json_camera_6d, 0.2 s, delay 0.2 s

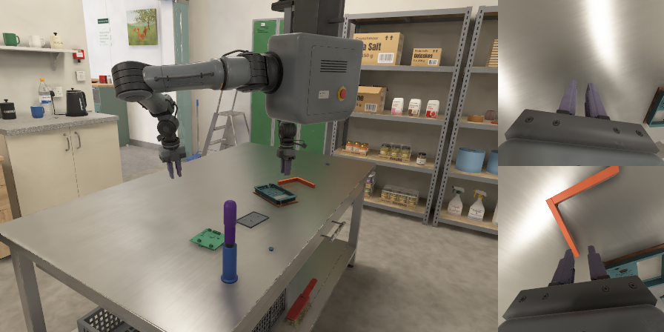R 181 28 1590, -2 96 29, 37 27 -89, 28. L -298 32 1299, 2 88 48, 87 -25 42, 20. Base. Camera 561, 3 -96 -29
{"right": {"position": [0.181, 0.028, 1.590], "rotation": [0.931, -0.089, 0.355, 0.366, 0.274, -0.889], "gripper": 0.028}, "left": {"position": [-0.298, 0.032, 1.299], "rotation": [-0.488, -0.408, 0.772, 0.873, -0.246, 0.421], "gripper": 0.020}, "base": [0.000, 0.000, 0.000]}

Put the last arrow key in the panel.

{"right": {"position": [0.240, 0.007, 1.664], "rotation": [0.983, -0.035, 0.181, 0.183, 0.288, -0.940], "gripper": 0.028}, "left": {"position": [-0.299, 0.032, 1.299], "rotation": [-0.487, -0.407, 0.772, 0.873, -0.245, 0.422], "gripper": 0.020}, "base": [0.000, 0.000, 0.000]}
